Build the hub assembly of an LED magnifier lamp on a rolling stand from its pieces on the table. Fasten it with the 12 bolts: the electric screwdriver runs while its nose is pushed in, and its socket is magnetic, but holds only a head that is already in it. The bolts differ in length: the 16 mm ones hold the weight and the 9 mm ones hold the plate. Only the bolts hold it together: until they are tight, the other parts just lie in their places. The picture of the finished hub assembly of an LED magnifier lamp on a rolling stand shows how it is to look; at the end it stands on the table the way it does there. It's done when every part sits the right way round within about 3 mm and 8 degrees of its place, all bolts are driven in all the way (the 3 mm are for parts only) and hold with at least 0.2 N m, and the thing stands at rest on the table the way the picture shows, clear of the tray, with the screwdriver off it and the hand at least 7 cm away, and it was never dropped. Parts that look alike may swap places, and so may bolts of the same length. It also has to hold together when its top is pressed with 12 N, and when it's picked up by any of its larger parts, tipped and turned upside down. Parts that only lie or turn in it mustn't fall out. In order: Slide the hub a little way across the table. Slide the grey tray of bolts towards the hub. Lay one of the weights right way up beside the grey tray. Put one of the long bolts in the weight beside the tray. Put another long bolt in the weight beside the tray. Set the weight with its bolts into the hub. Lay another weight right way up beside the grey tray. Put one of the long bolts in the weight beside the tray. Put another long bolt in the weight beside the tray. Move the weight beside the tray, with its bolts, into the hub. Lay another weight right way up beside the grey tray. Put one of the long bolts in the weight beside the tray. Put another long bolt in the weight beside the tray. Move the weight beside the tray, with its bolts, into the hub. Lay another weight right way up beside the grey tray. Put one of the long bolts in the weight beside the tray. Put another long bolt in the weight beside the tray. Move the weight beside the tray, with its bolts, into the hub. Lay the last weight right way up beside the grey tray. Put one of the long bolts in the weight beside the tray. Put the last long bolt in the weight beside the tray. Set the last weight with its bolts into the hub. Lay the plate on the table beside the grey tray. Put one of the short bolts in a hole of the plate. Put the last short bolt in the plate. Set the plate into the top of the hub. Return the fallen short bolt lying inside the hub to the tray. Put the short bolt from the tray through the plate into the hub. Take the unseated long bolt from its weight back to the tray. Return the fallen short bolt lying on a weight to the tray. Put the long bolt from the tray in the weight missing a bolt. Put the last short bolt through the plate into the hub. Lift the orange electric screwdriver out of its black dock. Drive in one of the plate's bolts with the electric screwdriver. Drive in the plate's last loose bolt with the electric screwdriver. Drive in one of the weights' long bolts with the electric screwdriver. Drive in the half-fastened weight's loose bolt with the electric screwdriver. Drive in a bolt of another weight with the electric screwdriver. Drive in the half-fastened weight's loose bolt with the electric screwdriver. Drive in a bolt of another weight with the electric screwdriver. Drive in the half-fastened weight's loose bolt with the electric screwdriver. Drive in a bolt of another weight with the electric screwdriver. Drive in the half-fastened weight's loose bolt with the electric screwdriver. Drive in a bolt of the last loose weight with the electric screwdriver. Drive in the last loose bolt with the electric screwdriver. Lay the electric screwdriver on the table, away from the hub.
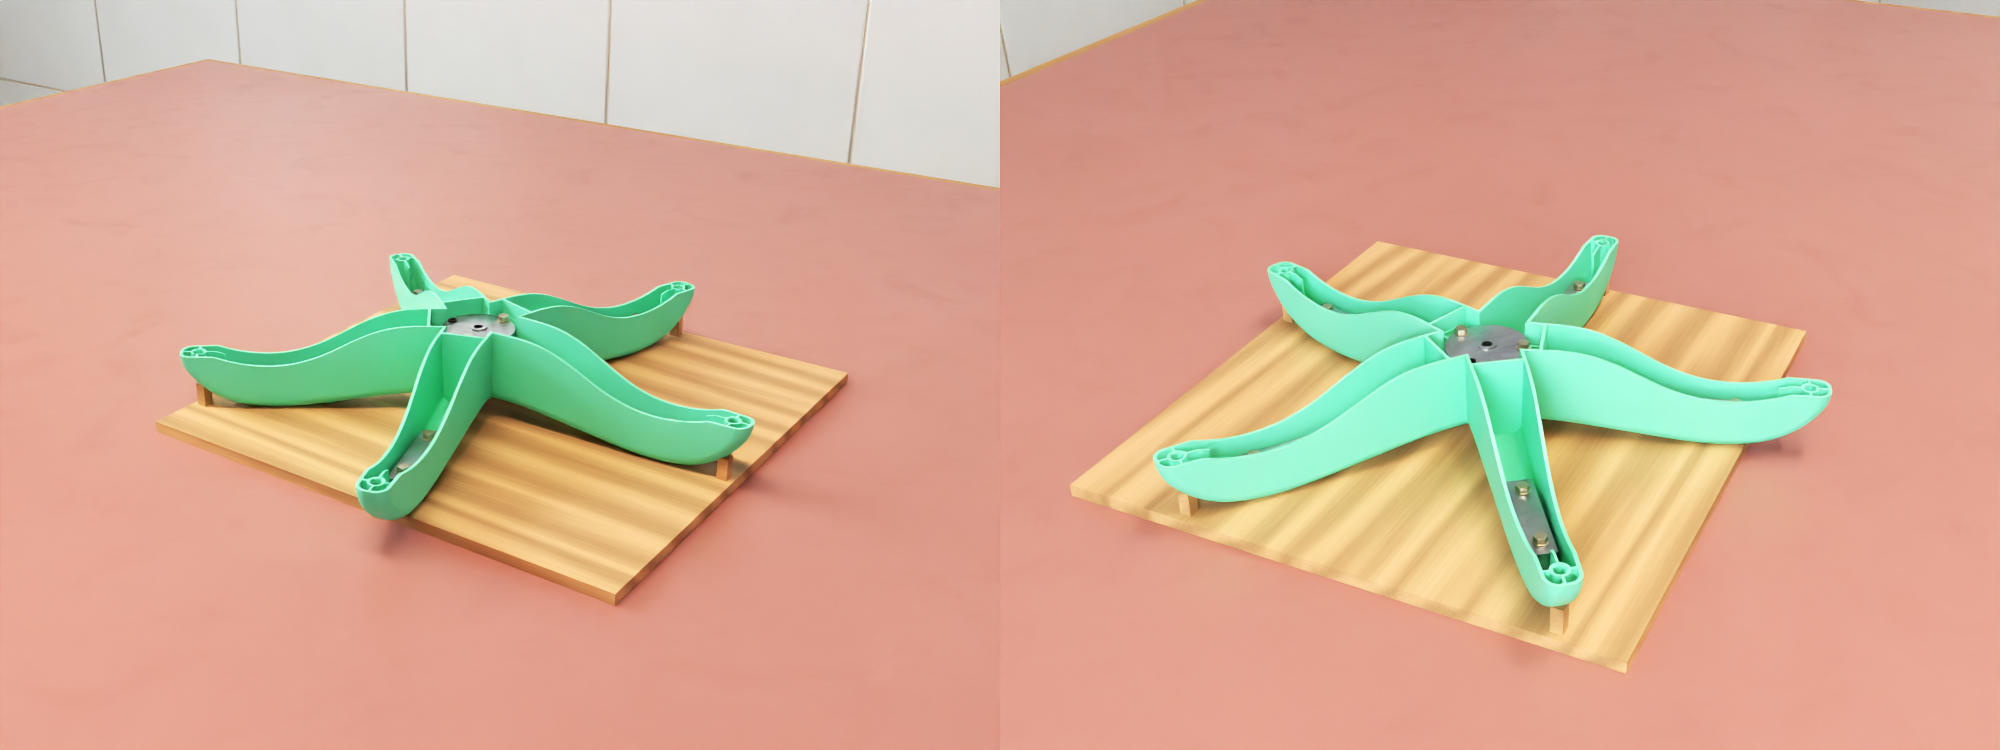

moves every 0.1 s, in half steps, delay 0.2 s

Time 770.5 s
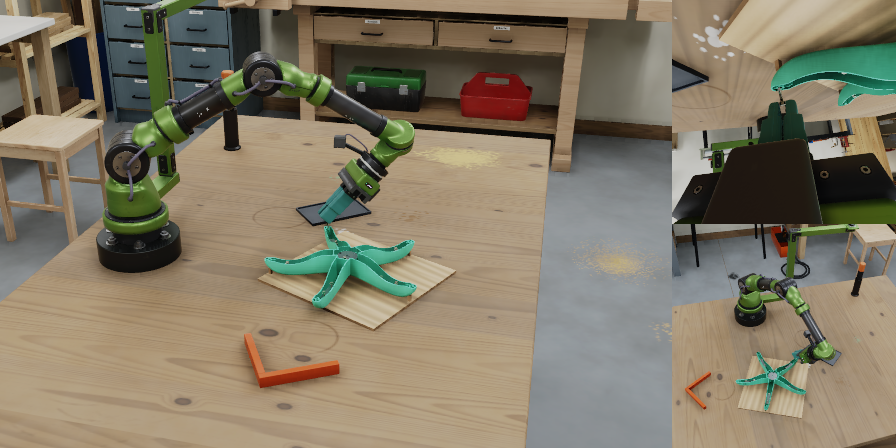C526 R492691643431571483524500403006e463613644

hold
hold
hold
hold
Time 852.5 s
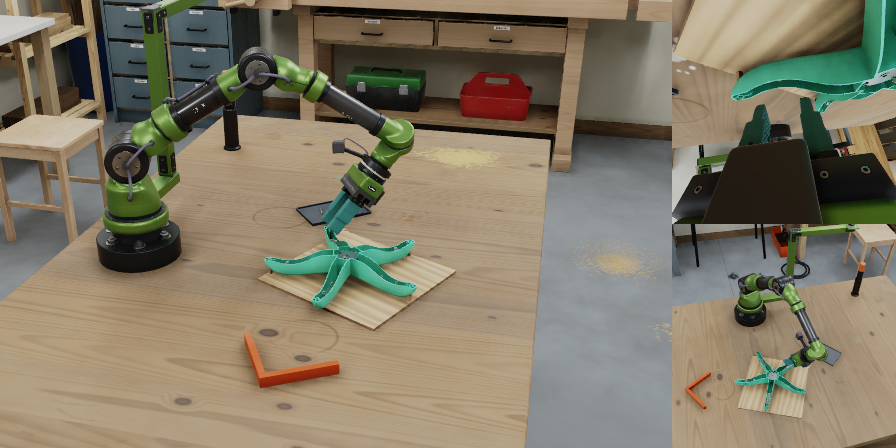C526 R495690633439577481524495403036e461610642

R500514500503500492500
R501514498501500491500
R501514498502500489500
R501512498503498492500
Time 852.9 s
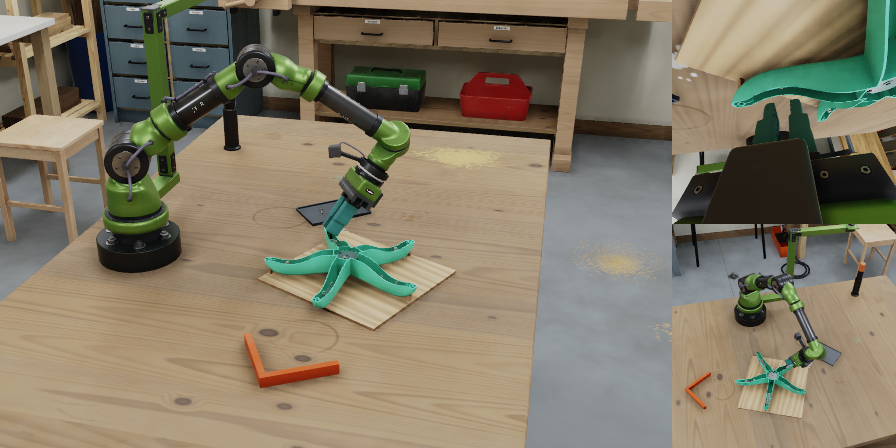C526 R495694633444581482524495403010e460608641

R500510500
R500508500
R500508500
R500506500
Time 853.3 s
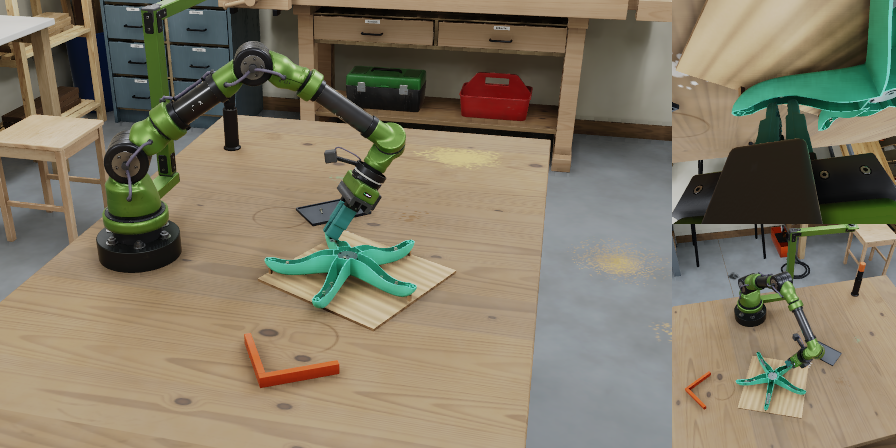C526 R495696632447583482525495403010e460607641

R500504500
R500504500
hold
R500502500
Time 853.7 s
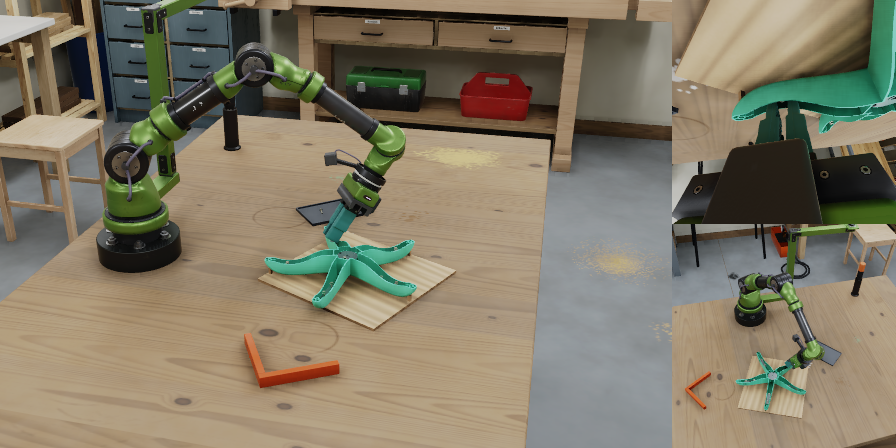C526 R495697632447583482525495403010e460608641

hold
hold
R499502502
R501502503501502503500
R499502504502502504500
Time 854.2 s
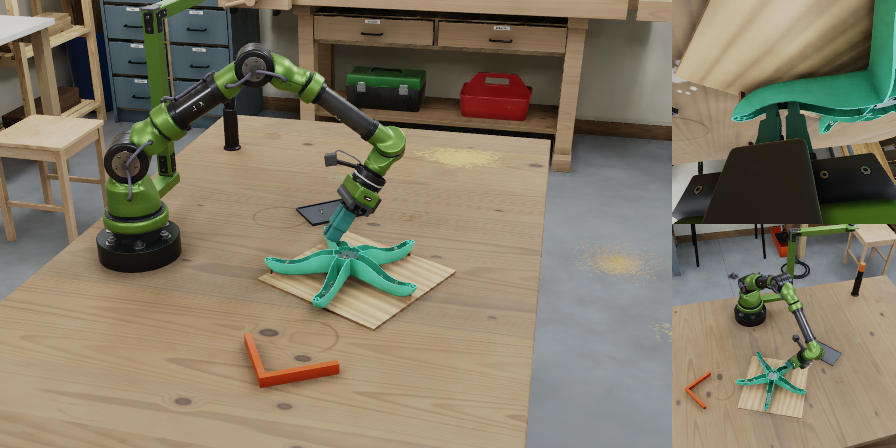C526 R495697632447583482525495403010e460608641

R498502503502500504500
R498502503502500504500
R498502503502500504500
R499502502502500504500
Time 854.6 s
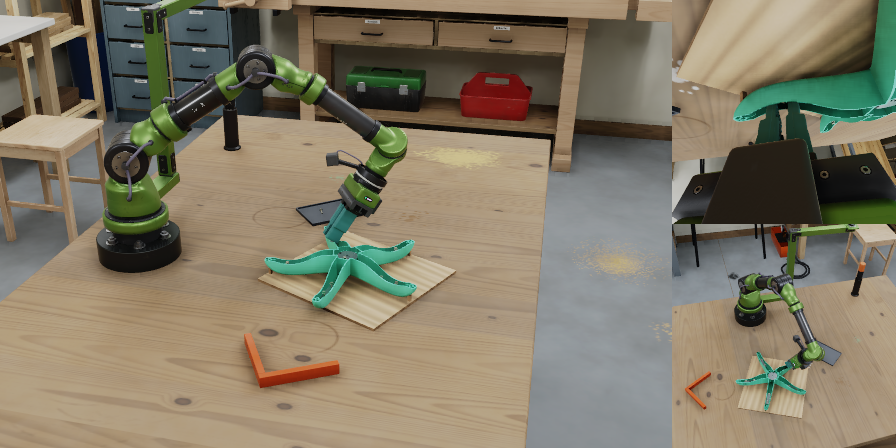C526 R495697633444581483524497403010e461609641

R499502502502500504500
R498502503502500504500
R498502503502500504500
R498502503502500504500
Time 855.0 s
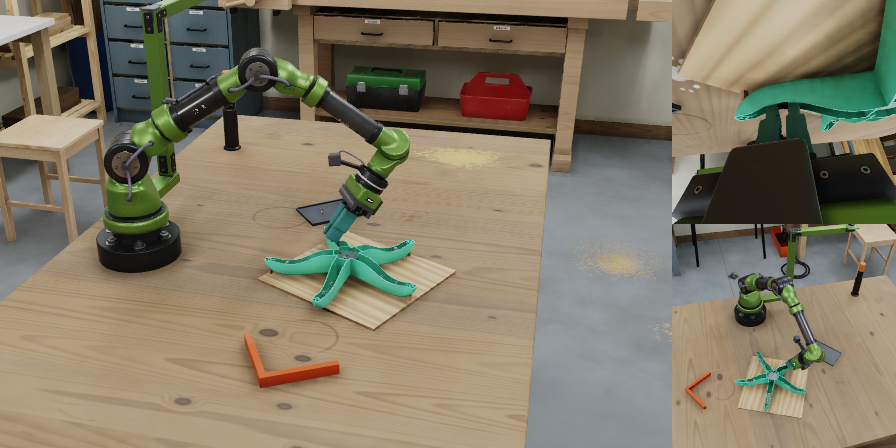C526 R495697633442580484524498403010e462610640

R498502503501500506500
R499500504
R499500504501500503500
R498500503501500503500
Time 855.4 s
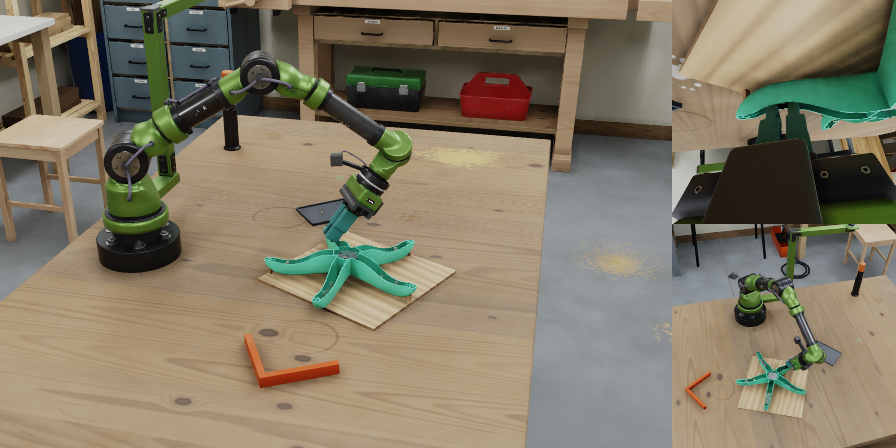C526 R494697634439578485524500403009e463612641

R499500502499500504500
R499500502
R499500502499500502500
R499500502499500502500
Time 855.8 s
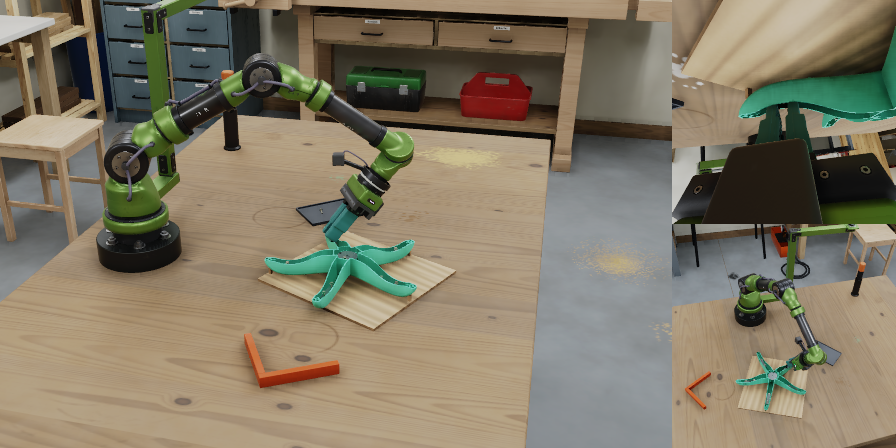C526 R494697634437576485525500403010e464613641

hold
hold
hold
hold
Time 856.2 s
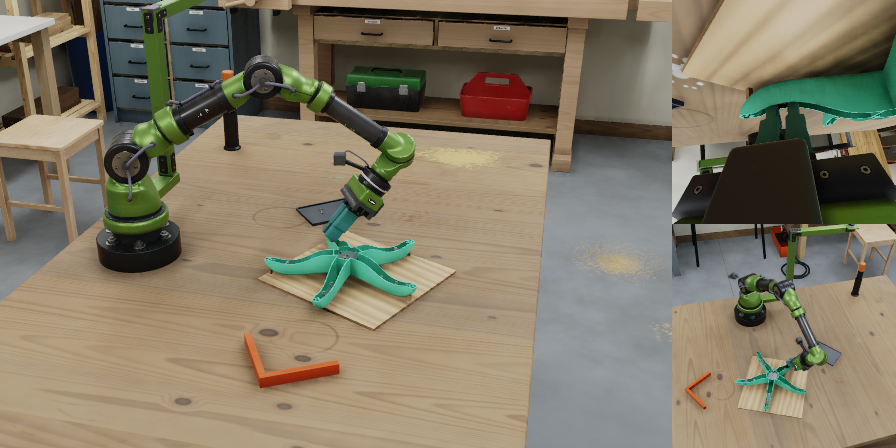C526 R494697635437576484525500403010e464614641

hold
hold
hold
hold
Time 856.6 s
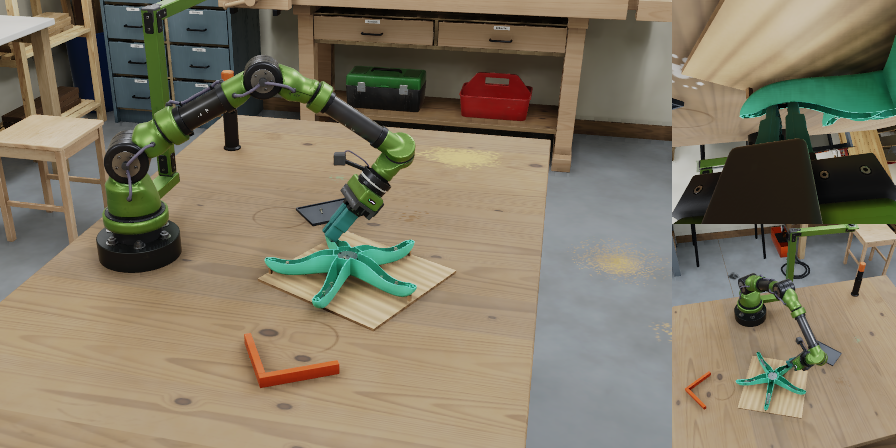C526 R494697635437576484525500403010e464614641

R500498500
hold
R501496498
R501492498
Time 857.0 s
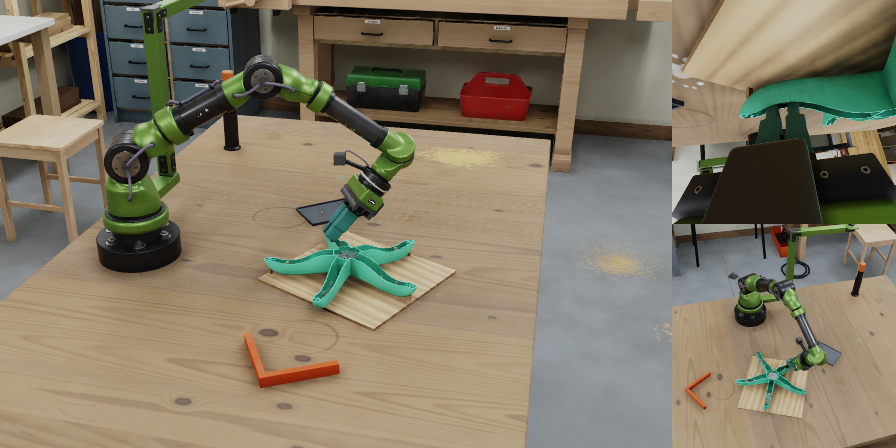C526 R494697635437576484525500403010e464614641

R501488498
R500488500500500500516
R500490500
R500492500
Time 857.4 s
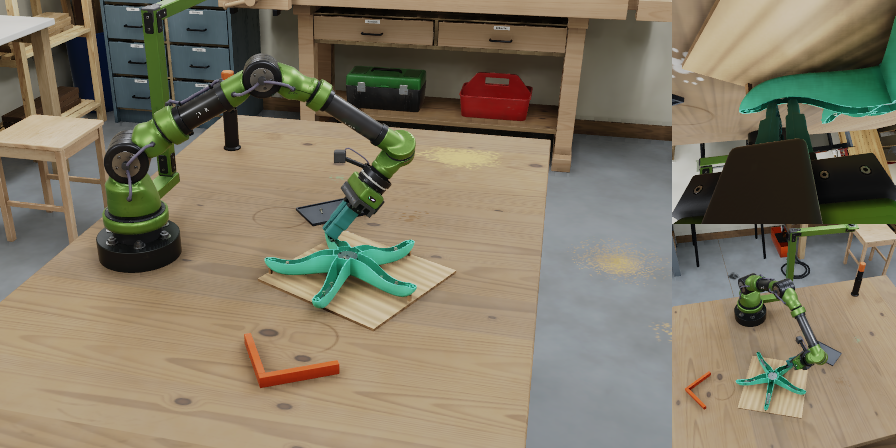C526 R494695634437576484525500403010e463613641

R500492500
hold
hold
hold
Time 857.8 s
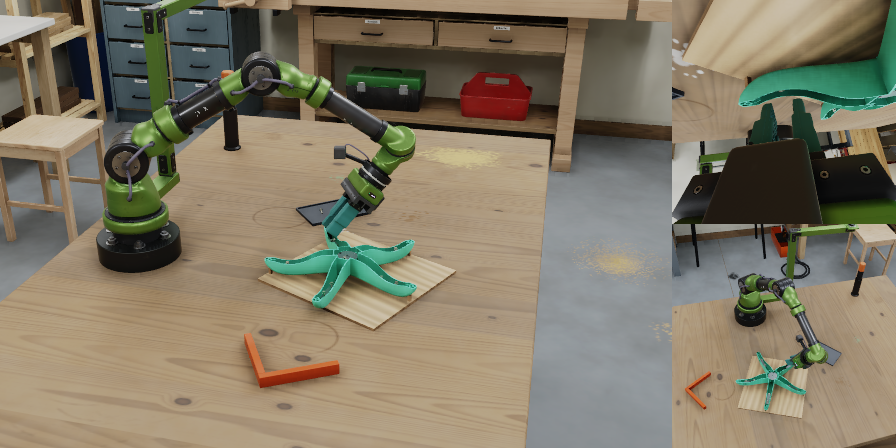C526 R494693634437576484525500403026e463612641

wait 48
R500502500501500498484
R500504500502500497500
R500506500504500493500
R501510498506500492500
R501510498504500493500
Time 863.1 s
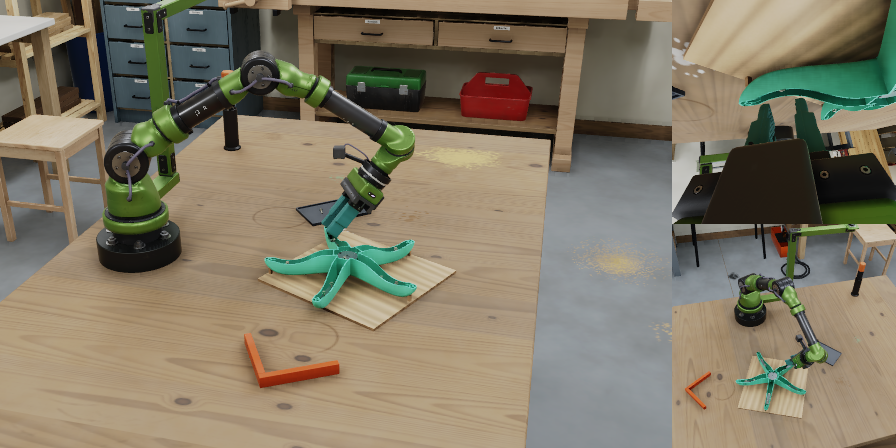C526 R494694635438577485525501403021e462611641

R500508500502500497500
R500506500
R500506500
R500506500
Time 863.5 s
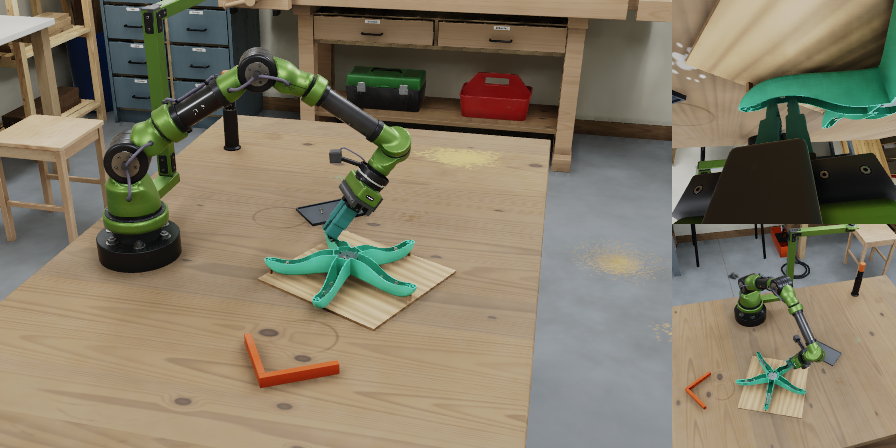C526 R494696634441580487525503403010e462610640

R500506500
hold
R500504500
R500504500
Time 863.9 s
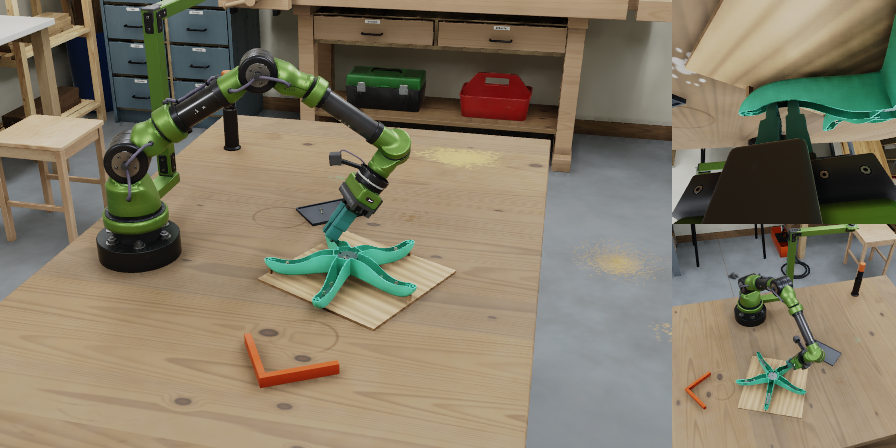C526 R494697634441580487525503403010e462610640

R500504500
R500504500
hold
R500504500
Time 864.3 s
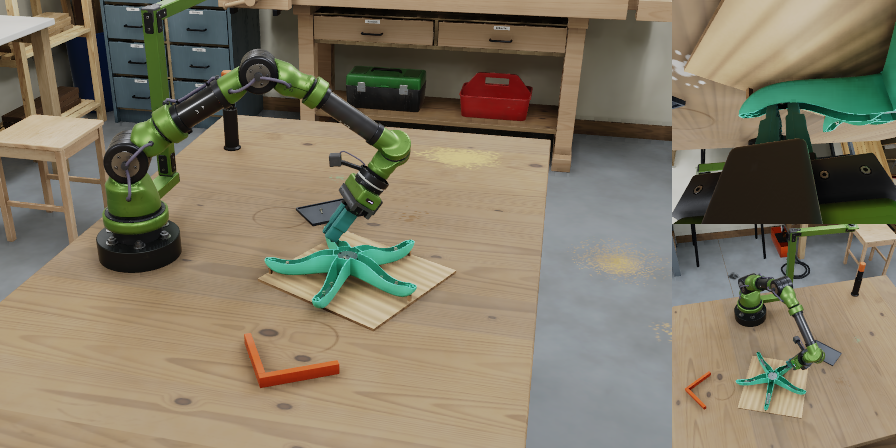C526 R494697634441580487525503403010e462611640

hold
hold
hold
hold
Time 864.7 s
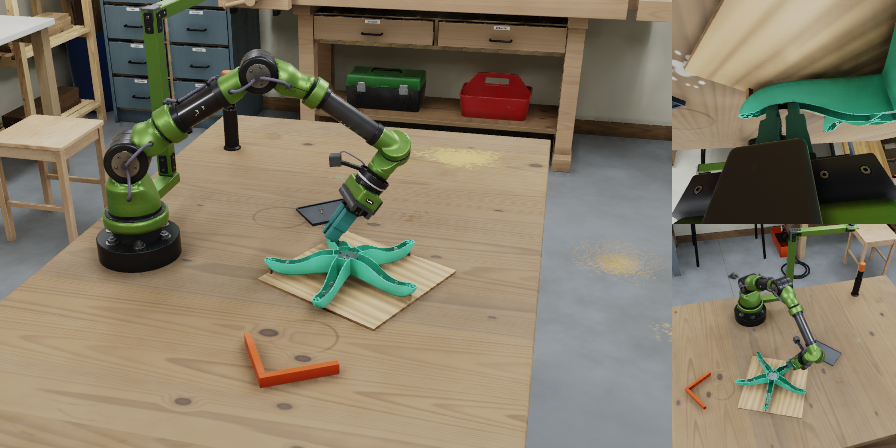C526 R494697634441580487525503403010e462611640

hold
hold
hold
hold
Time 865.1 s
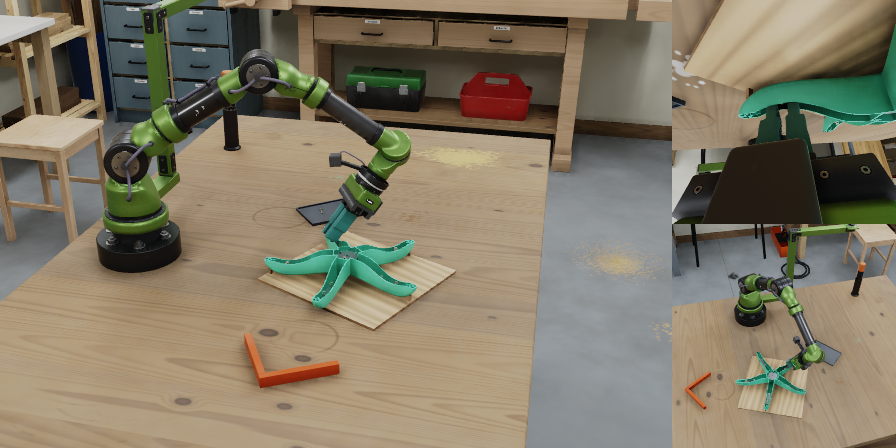C526 R494697634441580487525503403010e462611640

hold
hold
hold
hold
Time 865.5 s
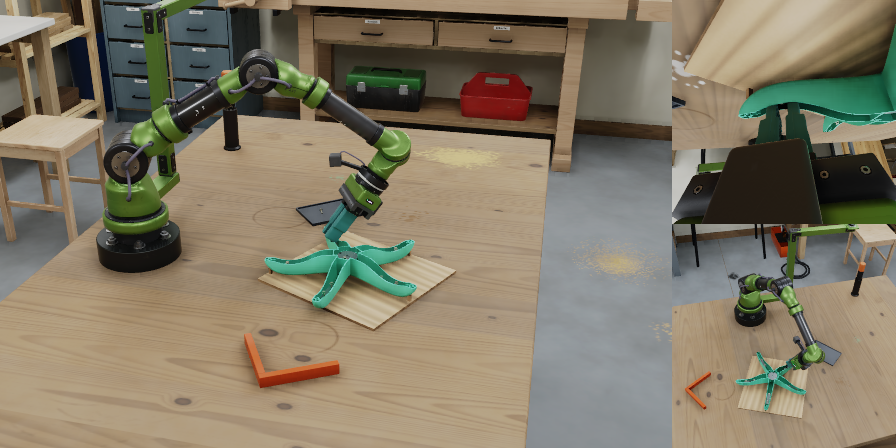C526 R494697634441580487525503403010e462611640

hold
hold
hold
hold
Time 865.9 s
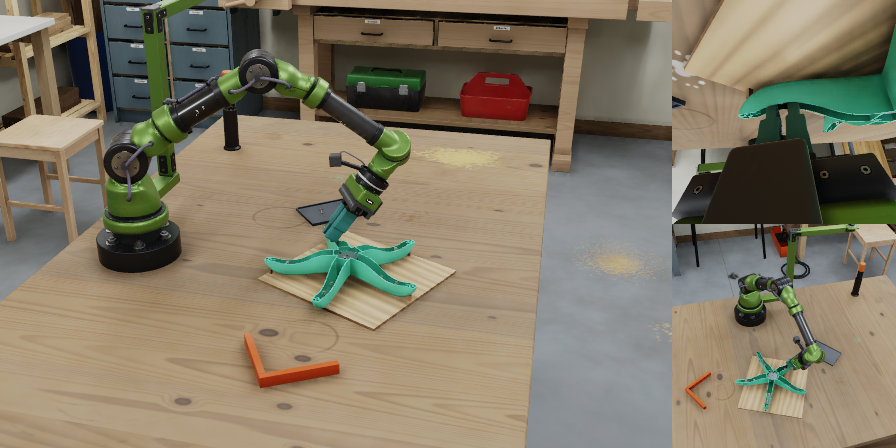C526 R494697634441580487525503403010e462611640

hold
hold
hold
hold
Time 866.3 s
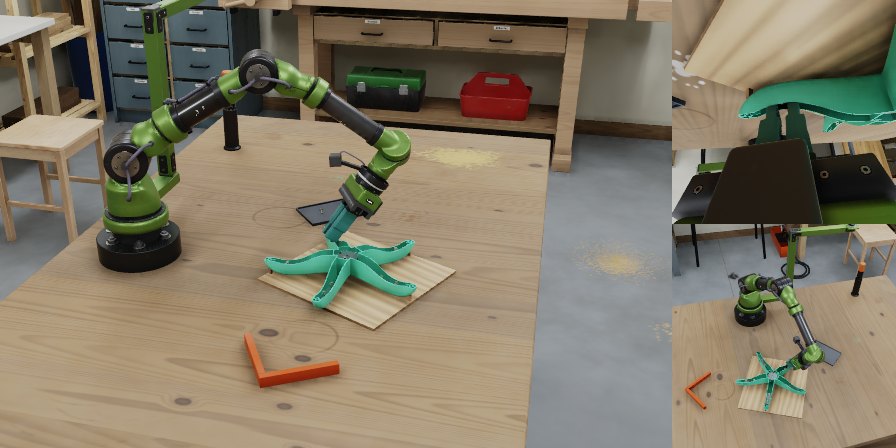C526 R494697634441580487525503403010e462611640

hold
hold
hold
hold
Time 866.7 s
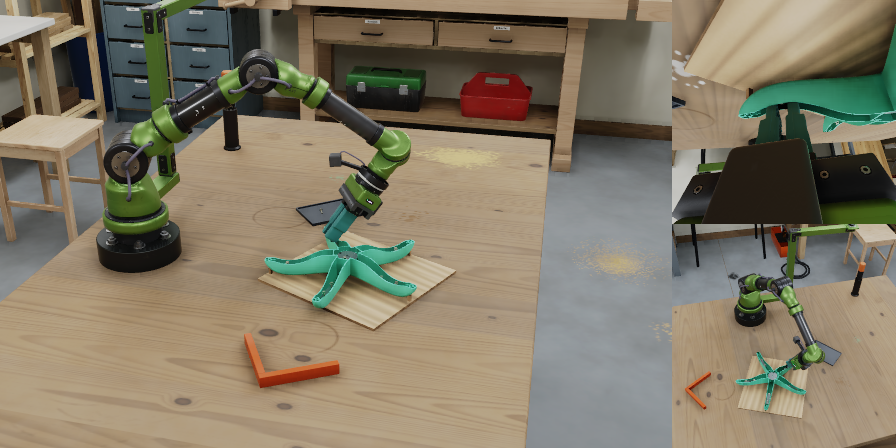C526 R494697634441580487525503403010e462611640

hold
hold
hold
hold
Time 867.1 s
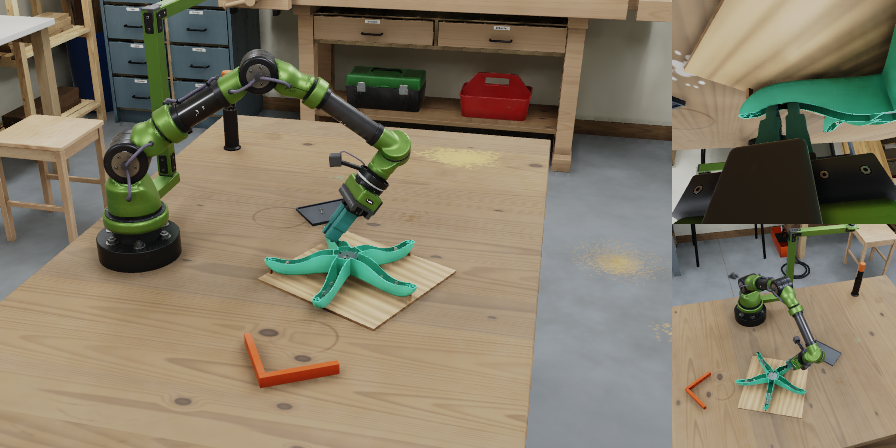C526 R494697634441580487524503403010e462611640

hold
hold
hold
hold
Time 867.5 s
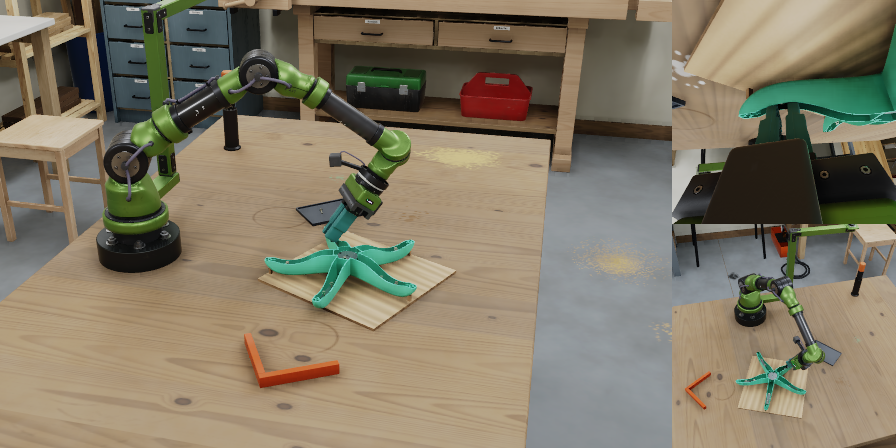C526 R494697634441580487524503403010e462611640

hold
hold
hold
hold
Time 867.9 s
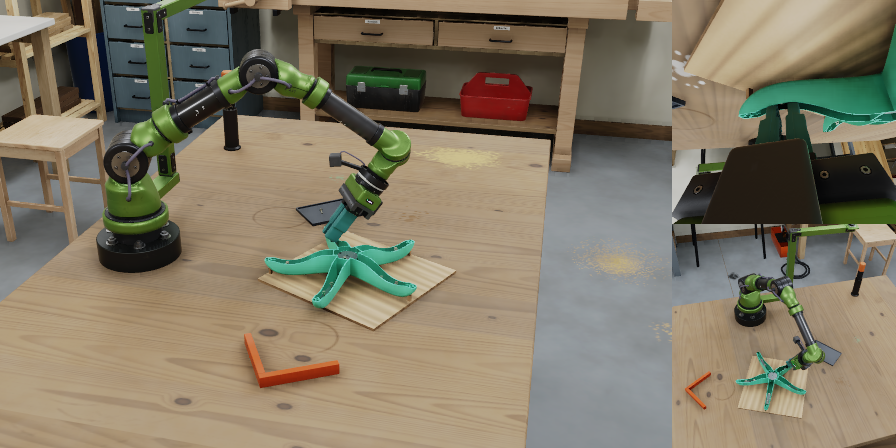C526 R494697634441580487524503403010e462611640

hold
hold
hold
hold
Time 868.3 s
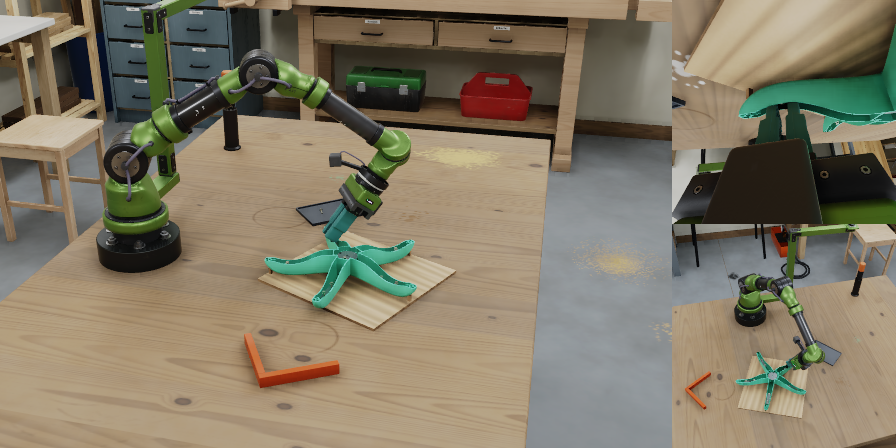C526 R494697634441580487524503403010e462611640

hold
hold
hold
hold
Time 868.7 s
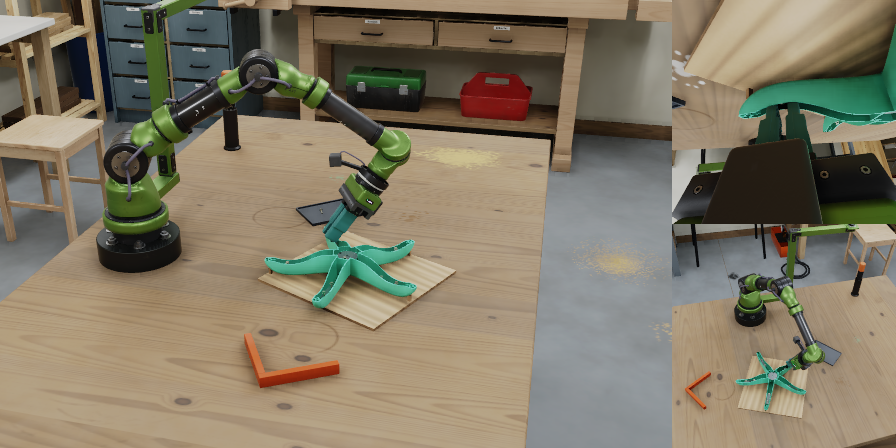C526 R494697634441580487524503403010e462611640

hold
hold
R500504500501500498500
R500504500504500498500
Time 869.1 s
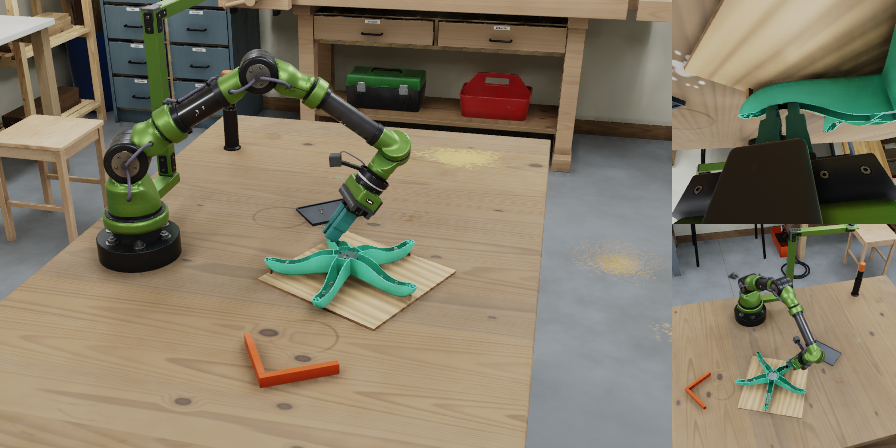C526 R494697634441580487524503403010e462611640

R498504499504500498500
hold
hold
hold
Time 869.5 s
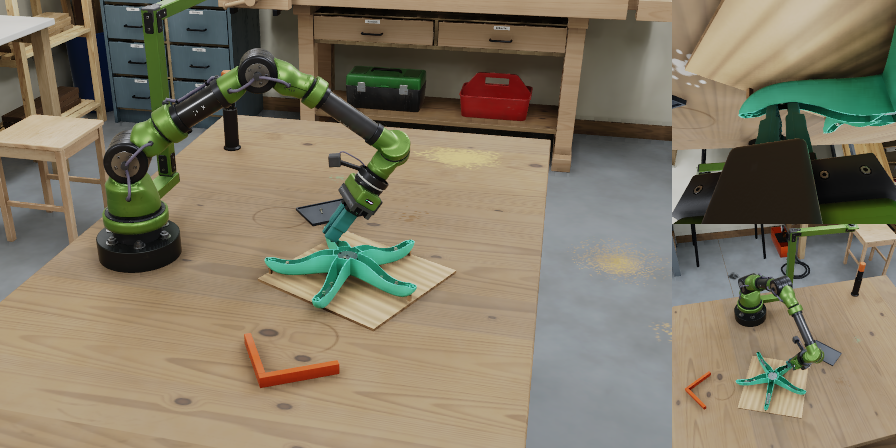C526 R494697634442581489524504403010e462610639

hold
hold
hold
hold
